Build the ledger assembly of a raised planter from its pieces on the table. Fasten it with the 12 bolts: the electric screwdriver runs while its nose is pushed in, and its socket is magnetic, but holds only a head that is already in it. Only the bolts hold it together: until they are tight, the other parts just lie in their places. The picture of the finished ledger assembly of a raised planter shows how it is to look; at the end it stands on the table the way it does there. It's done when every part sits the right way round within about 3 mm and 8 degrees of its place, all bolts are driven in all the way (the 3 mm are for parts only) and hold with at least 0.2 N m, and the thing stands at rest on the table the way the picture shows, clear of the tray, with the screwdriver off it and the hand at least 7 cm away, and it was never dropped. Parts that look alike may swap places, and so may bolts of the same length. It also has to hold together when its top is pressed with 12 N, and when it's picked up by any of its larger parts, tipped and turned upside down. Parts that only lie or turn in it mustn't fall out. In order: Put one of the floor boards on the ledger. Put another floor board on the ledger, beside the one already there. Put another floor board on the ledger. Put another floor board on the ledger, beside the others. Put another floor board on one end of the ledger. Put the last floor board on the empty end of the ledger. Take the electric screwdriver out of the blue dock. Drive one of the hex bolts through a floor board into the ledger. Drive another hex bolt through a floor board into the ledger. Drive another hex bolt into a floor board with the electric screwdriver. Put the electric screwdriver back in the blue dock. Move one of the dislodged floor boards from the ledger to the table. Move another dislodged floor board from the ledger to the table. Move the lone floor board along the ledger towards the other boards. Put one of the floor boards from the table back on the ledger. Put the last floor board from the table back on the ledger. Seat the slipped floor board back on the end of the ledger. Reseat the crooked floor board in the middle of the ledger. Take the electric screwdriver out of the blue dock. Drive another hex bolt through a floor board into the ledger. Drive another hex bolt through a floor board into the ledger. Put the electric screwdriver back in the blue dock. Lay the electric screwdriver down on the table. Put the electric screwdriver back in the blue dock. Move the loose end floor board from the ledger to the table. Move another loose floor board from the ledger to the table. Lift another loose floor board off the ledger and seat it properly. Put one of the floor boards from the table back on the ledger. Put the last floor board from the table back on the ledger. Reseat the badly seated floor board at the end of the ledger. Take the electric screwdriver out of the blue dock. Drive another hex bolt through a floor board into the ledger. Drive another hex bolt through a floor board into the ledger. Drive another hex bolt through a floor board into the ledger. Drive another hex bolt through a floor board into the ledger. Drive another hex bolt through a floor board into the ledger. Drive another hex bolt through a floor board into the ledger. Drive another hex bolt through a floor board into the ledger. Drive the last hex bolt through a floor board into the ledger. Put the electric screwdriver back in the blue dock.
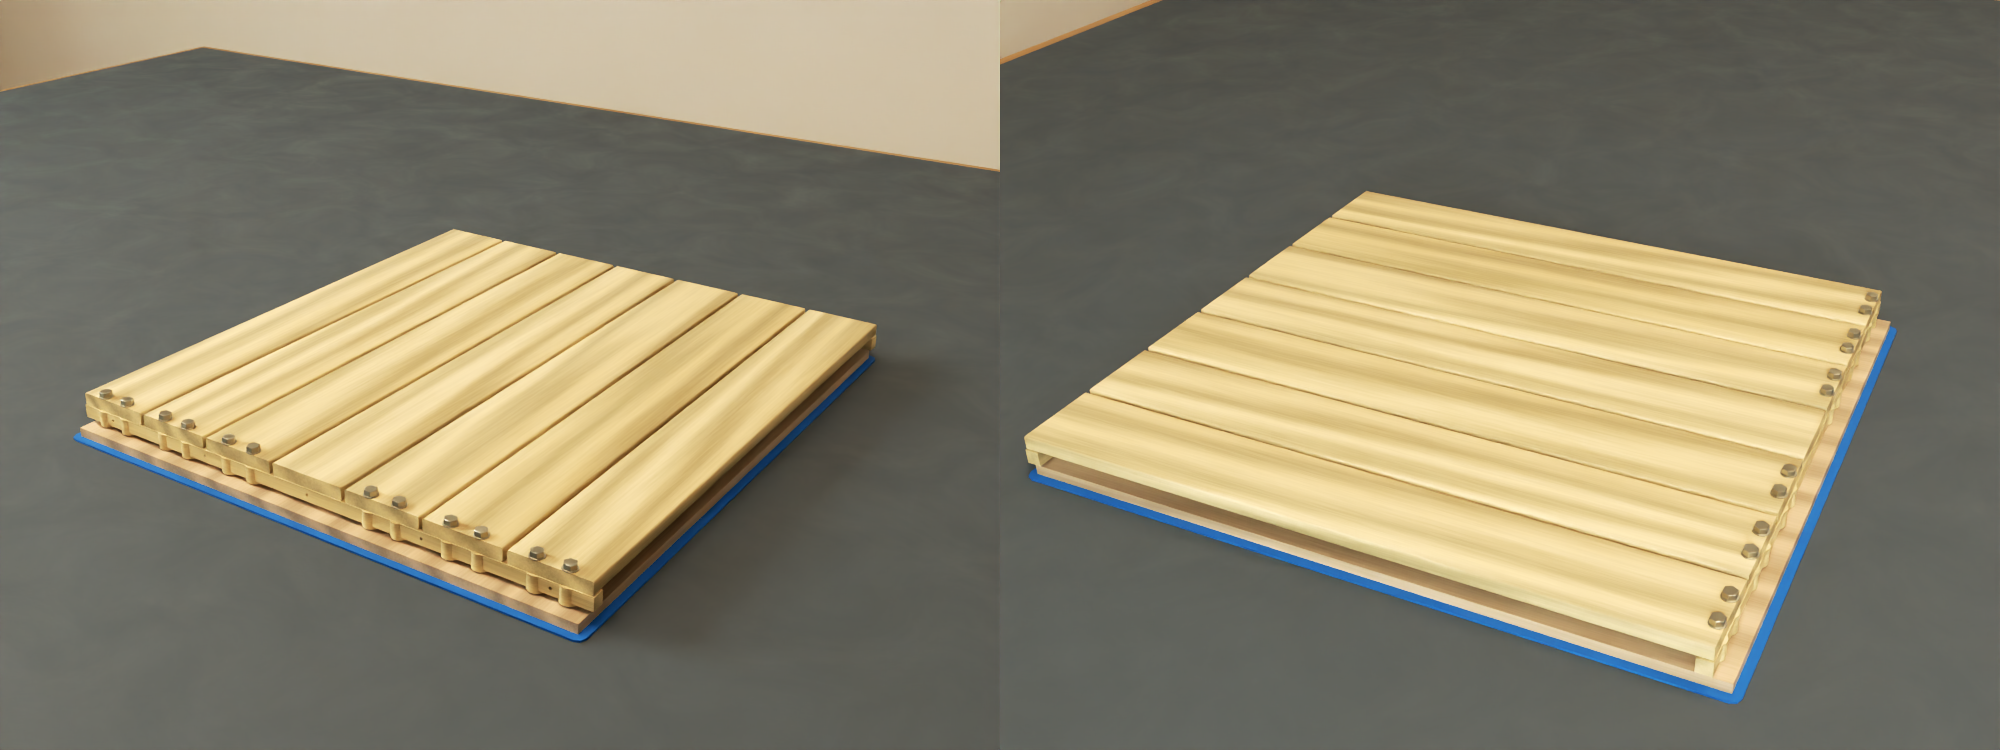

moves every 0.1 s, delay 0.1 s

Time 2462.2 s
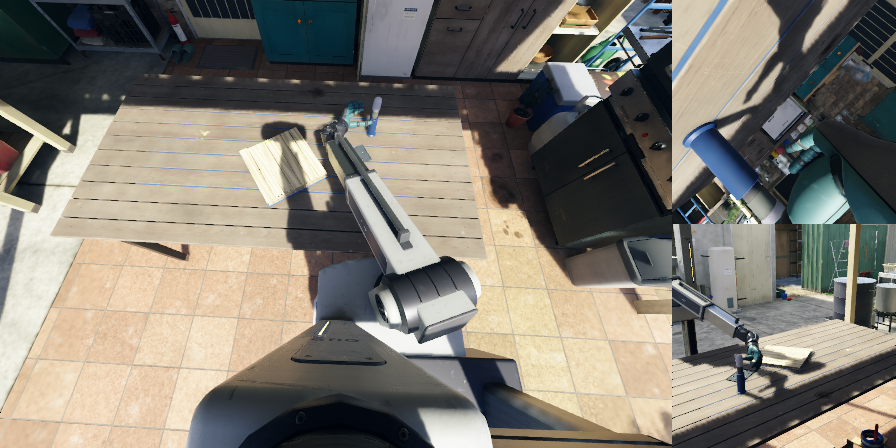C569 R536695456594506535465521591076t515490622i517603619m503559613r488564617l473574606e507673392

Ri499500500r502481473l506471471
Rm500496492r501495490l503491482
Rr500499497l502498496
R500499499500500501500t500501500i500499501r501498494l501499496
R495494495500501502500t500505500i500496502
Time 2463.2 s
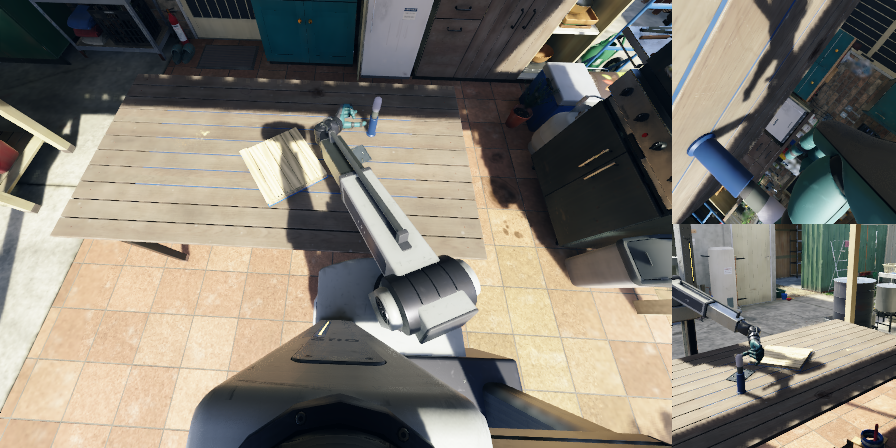C569 R527692448593522529467519592046t515503622i515591621m506537587r492531578l481532571e498663386

R469498473496506517500t501509487i501491486
R470500472496506517500t501509490i501490488
R470502472497506518500t501509493i501490492
R469503471497506518500t501510495i501490496
R469503470497506518500t501511497i501491499
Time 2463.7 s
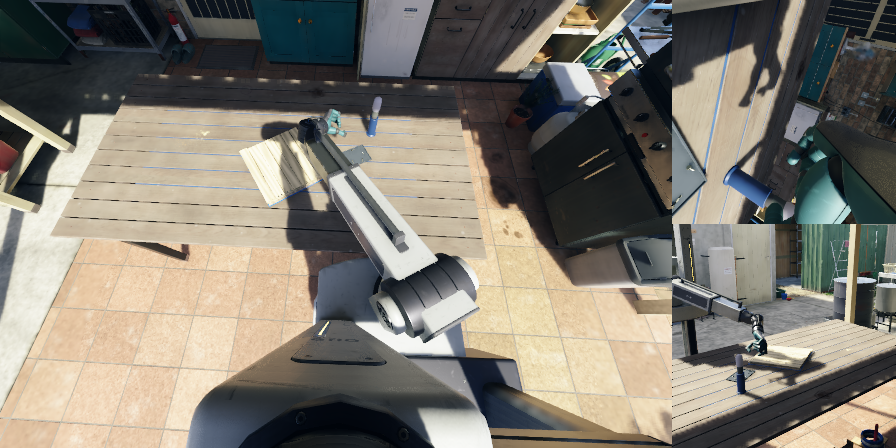C569 R510693432584552518471514595022t516519606i516576606m506537586r492531578l481532571e488652376

R470505469498506518500t501511499i501491500
R469505470498506518500t501511499i502490499
R469504470498505518500t500502499i501495498m500499499r500500498l501500499
R469505469498505518500t501509495i502488493m501498496r500499496l501499497
R471507468498505518500t502517491i504482488m501498496r500499496l502499496
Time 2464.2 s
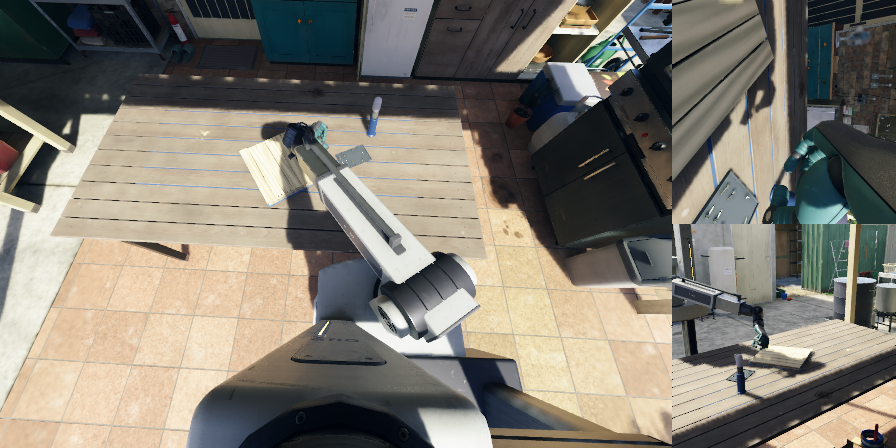C569 R491696415564577508477509597003t517531603i519563604m506536586r492531577l482532570e482647363

R471509467498505518500t503520489i504481487m501498496r500499496l502499496
R472510467498505519500t502516493i503488493m500498496r500499496l502500496
R472510468498504519500t499493505i498510508m500501503r499501503l499502504
R473511468499504518500i498510507m499501503r499501503l499502505
R474513466499504519500i498509505
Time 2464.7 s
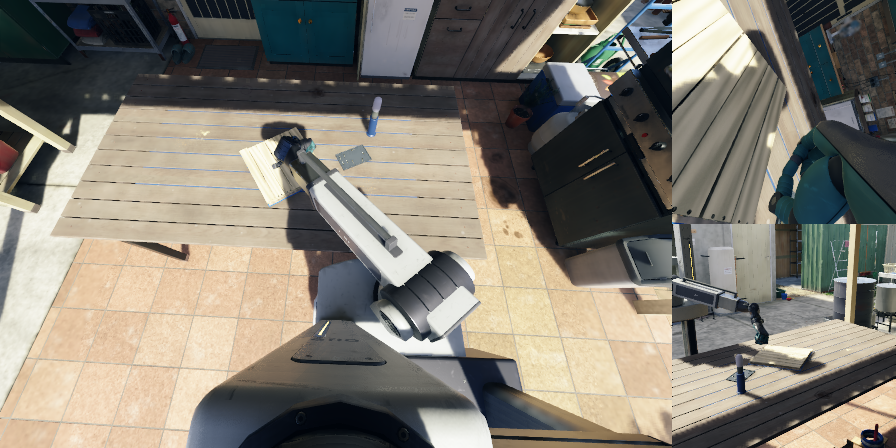C569 R474702397535593502482505598000t518541602i520555601m507534583r491531575l482532567e480646348

R475515465499504519500m500501503r500500501
R477516467500503518500m500501502
R478517470500503517500t500499500m500501502
R482519477500502513500m500501501
R486520483499501508500
